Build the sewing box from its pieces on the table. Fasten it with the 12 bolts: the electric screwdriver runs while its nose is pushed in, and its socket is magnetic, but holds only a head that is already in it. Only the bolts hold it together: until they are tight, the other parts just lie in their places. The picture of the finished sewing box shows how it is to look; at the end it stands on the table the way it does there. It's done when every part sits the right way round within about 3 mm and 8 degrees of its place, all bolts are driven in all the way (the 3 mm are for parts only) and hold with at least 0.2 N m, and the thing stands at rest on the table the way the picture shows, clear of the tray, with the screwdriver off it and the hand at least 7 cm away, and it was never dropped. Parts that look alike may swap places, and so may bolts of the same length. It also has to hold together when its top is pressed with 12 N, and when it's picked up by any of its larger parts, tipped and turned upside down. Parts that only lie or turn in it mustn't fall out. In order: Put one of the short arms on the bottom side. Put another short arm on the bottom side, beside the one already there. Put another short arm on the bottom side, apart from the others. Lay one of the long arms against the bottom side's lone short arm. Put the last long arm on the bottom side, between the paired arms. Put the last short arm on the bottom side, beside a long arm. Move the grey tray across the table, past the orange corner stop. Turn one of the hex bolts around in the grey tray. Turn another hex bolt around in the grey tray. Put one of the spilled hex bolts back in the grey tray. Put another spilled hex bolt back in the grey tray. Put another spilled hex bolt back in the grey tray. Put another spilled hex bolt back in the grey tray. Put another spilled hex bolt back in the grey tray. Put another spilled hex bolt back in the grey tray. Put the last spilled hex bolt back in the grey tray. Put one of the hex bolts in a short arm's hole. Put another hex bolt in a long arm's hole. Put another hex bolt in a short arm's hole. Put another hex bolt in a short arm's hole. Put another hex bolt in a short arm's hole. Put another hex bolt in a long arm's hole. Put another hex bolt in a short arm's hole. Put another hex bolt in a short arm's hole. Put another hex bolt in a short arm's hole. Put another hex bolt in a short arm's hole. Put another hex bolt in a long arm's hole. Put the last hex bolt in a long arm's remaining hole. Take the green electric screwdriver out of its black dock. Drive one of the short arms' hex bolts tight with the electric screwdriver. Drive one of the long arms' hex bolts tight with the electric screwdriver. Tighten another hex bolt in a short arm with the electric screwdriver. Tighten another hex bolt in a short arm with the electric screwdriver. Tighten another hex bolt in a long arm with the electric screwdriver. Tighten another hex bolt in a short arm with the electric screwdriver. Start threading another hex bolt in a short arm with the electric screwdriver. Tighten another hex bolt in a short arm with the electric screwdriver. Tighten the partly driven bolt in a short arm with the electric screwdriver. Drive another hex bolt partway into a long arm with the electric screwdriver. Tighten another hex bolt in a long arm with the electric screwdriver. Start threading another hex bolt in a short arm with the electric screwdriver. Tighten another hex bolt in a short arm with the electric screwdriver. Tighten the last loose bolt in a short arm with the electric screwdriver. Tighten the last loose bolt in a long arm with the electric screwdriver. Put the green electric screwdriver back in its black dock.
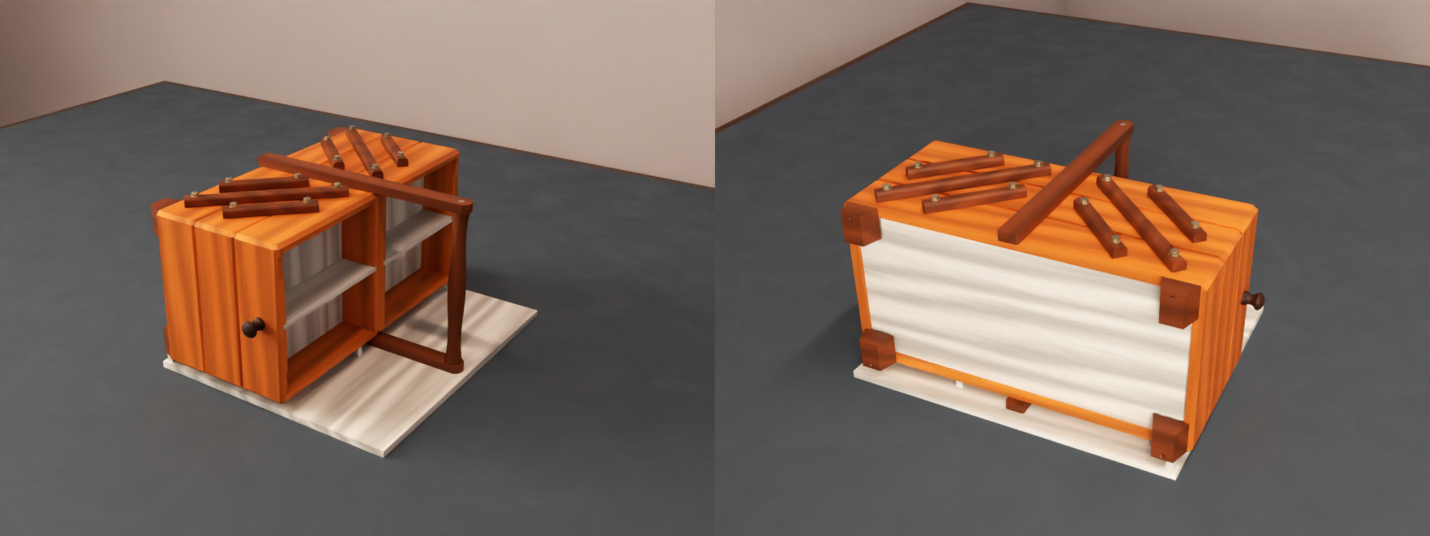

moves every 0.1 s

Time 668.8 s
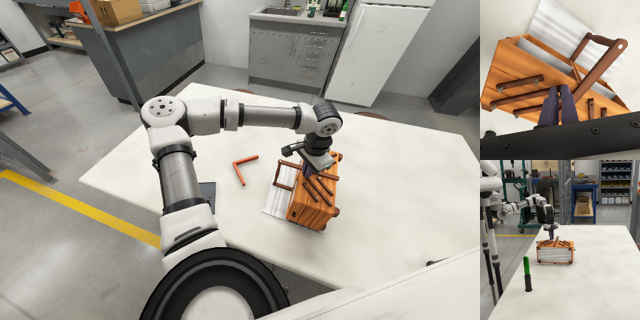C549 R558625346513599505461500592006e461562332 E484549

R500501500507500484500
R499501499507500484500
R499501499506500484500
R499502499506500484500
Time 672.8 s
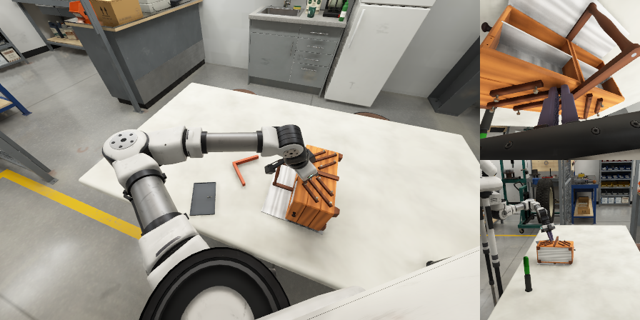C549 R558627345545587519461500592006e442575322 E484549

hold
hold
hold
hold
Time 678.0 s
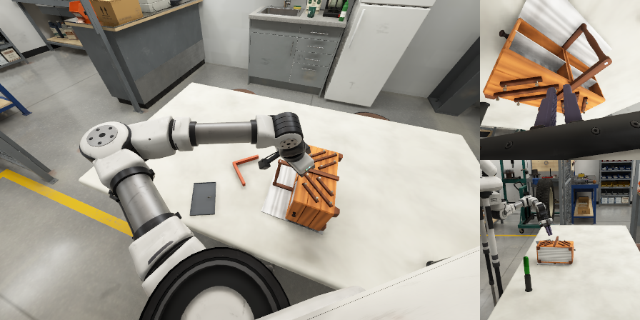C549 R550619345539590522451500587012e438567318 E484549

R476496498495483507500
R479498498495483507500
R480498498495482506500
R480499498494482506500
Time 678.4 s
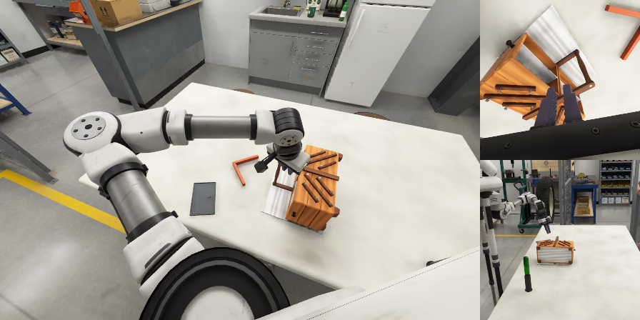C549 R540617344523595523428500570012e437560316 E484549

R479500499494482506500
R479501500493483506500
R480501499493483505500
R480501499493483504500
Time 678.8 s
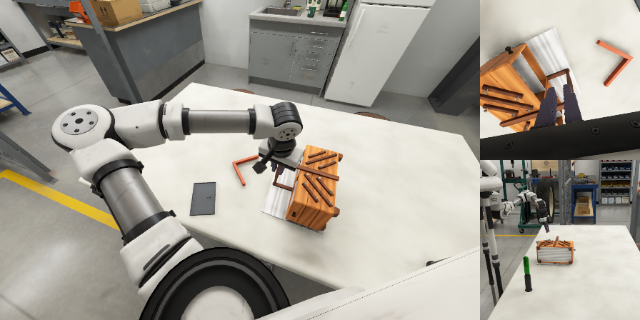C549 R531618343510598518413500550012e437555314 E484549

R480500498493483504500
R480501498492483504500
R481502498492482503500
R480503499492482502500
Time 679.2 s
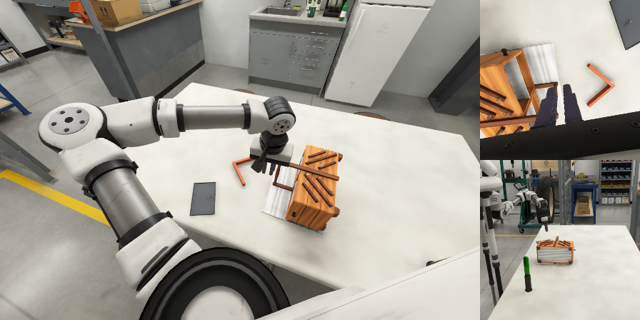C549 R523618342502600508403500526012e435553312 E484549

R480502500492483502500
R479502500492483502500
R480503499492482501500
R480503499492482500500
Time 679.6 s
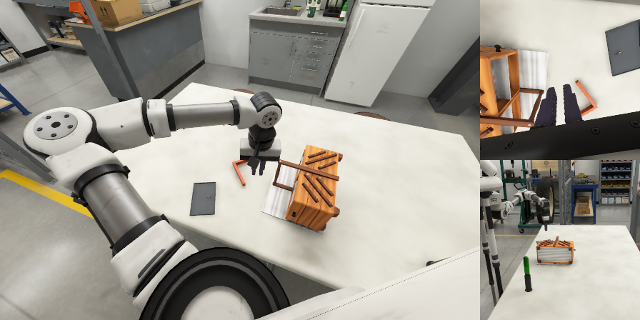C549 R515619342500600497400500501012e432553309 E484549

R480503500492483500500
R481504500492483500500
R481505500491483499500
R481505499491483498500
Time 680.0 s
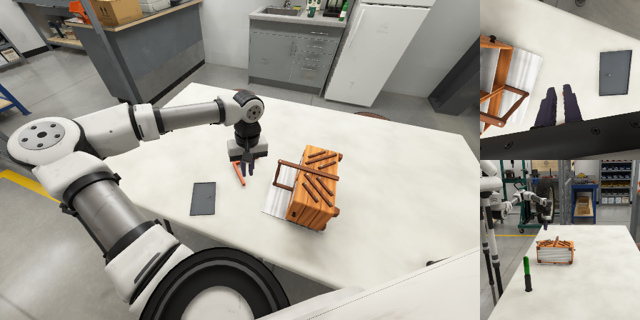C549 R508621342502599487402500480012e428554304 E484549

R480506499492483498500
R480506499493482498500
R480506499493482497500
R481506500493483496500
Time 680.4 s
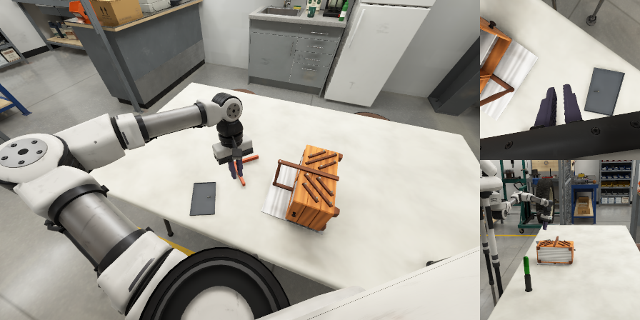C549 R498623341512596477412500453012e423557298 E484549

R481506501493483496500
R481507501493483495500
R481507501493483495500
R482507502494482495500
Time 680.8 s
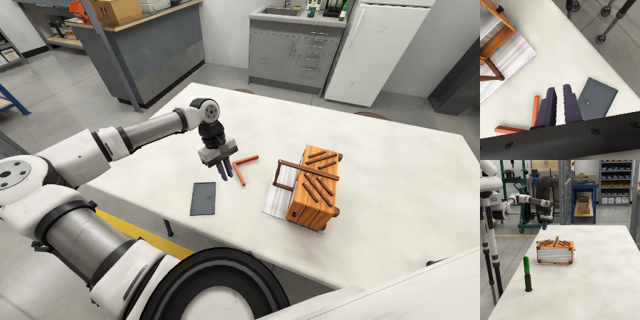C549 R491626342525593472426500433012e418562291 E484549

R482507502494482495500
R482508501494483494500e489510479
R481509500495483493500
R481510500496483493500
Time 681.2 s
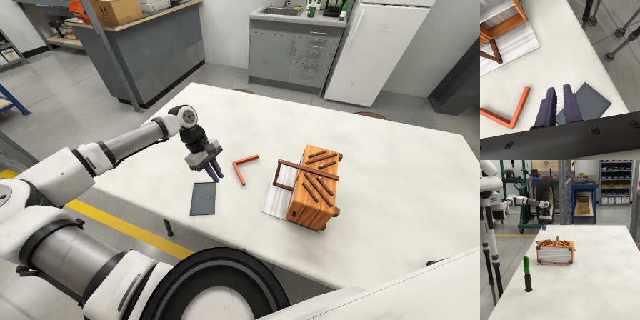C549 R483629342541587473445500416012e413567282 E484549

R482511500496483493500
R482511501496482493500
R482511500497482493500
R482512500497483492500
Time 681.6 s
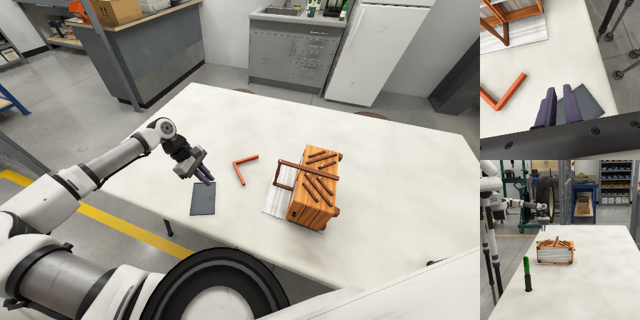C549 R476634342555581481468500405012e409573272 E484549

R483512501498483492500
R483513502498483492500
R484514501499482492500
R485515501499482492500
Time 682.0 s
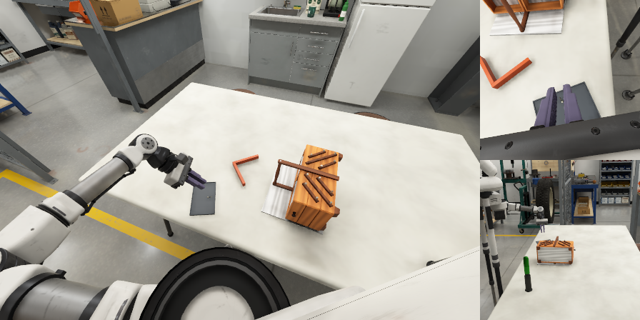C549 R469639343568574495493500400012e407581261 E484549

R485516500500483492500
R485518500500483492500
R486520501501483492500e502520472
R488522501501485493500
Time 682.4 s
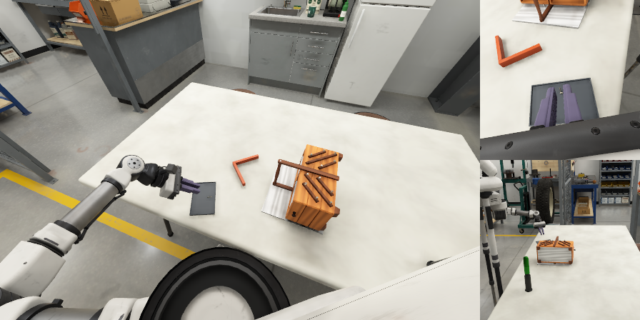C549 R463647343575565512517500401012e408590249 E484549

R490524500501487495500
R493523500501491496500
R495519500501495498500
R498514501
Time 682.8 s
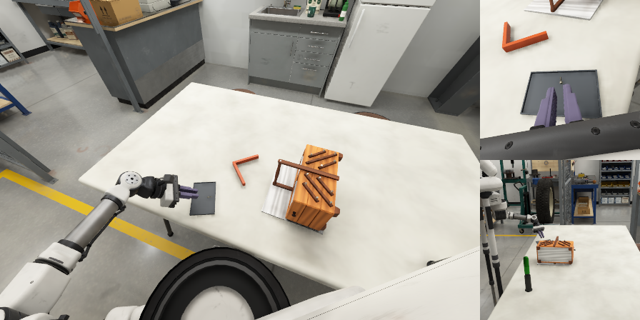C549 R460655343576561522528500404012e410598243 E484549

R500509500
R501505500
hold
hold
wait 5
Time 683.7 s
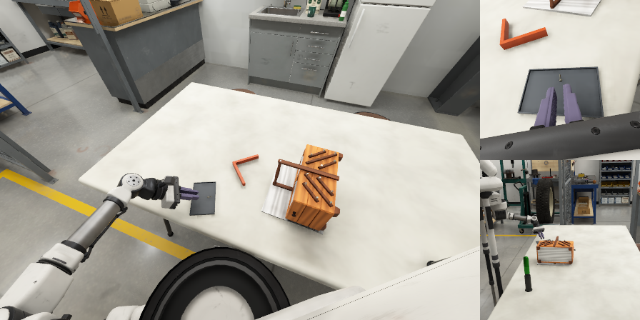C549 R460657343576561522527500404012e410599243 E484549

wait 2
R502501501
R505503502500499500500
R511505503
R514506503500499500500
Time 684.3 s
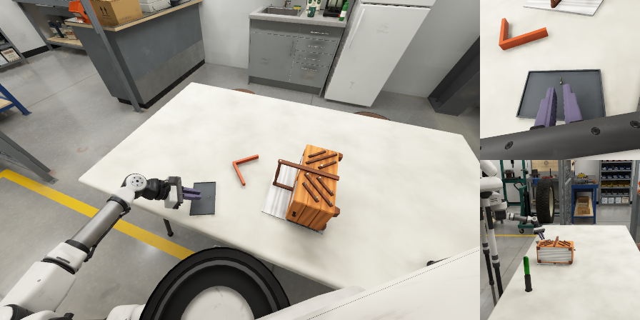C549 R463659344576562522528500404012e410600244 E484549

R516507504500499500500
R515507504500498500500
R512507503
R509506502
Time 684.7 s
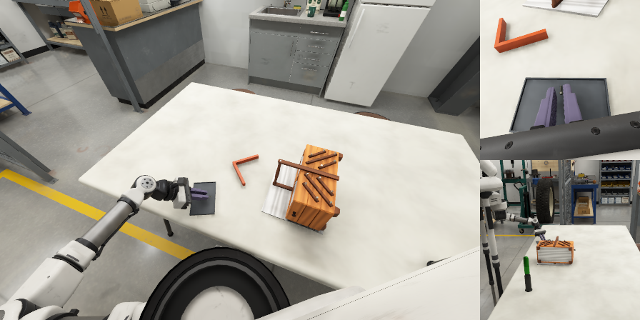C549 R469662346575562524530500405012e410601245 E484549

R506505502
R504505501
R503505501
R502505501
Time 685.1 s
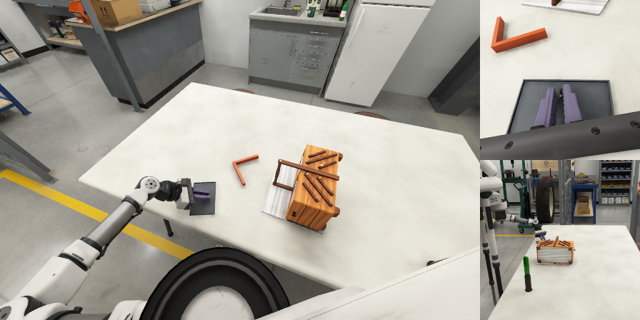C549 R471664346575561524530500405012e411602247 E484549

hold
hold
R500501500500500500495
hold
hold
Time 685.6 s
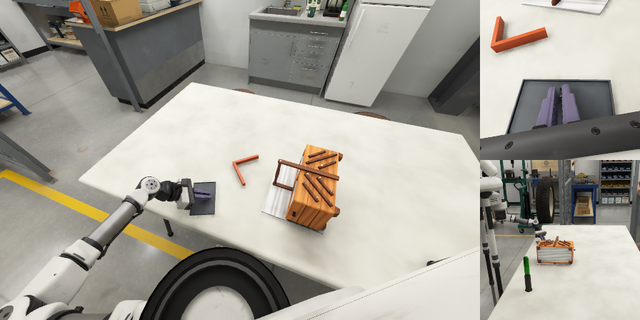C549 R471664346575561524530500405006e411603247 E484549

R500501499500500500497
hold
hold
R500501500500500500497
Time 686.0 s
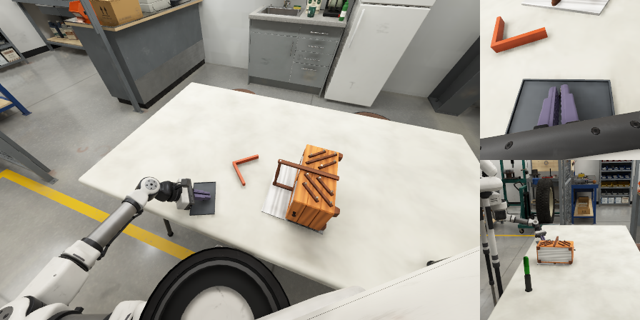C549 R471664346575561524530500405006e411603247 E484549

hold
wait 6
R500499500
R500497500
R500492500
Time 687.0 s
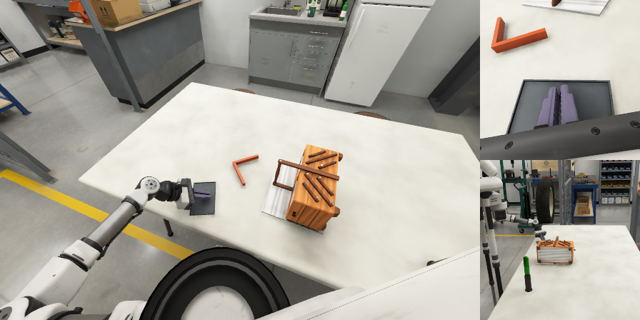C549 R471663346575561524530500405006e411603246 E484549

R500487500
R501483500499499501500
R502478500499497502500
R505472500499494503500
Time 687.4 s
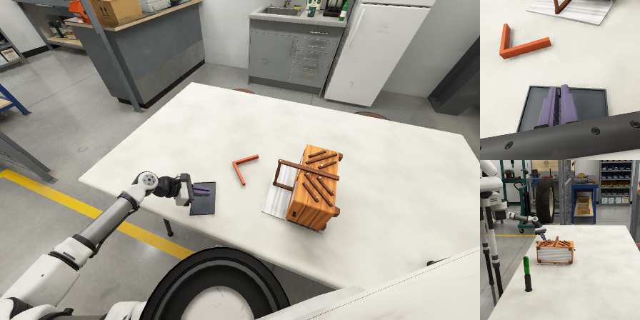C549 R471655346573563525533500406006e409598246 E484549

R509468501498490505500
R513466502497486507500
R518467501496484508500
R522469501496483507500
